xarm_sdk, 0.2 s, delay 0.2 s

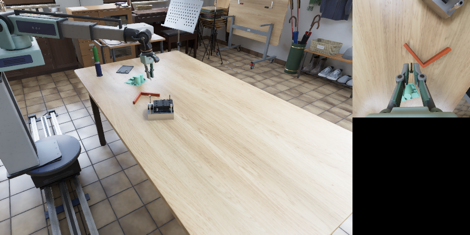R 661 -484 895, 7 -3 -100, -99 -16 -7, 11. Base. Camera 109 -1631 1428, 45 70 -55, 84 -54 1
arm.set_servo_cartesian([660.7, -483.6, 895.4, -176.1, -2.5, -81.2])
arm.set_gripper_position(98)
base.move(0.0, 0.0, 0.0)

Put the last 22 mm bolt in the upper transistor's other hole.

arm.set_servo_cartesian([653.3, -509.4, 904.6, -176.2, 0.6, -83.5])
arm.set_gripper_position(64)
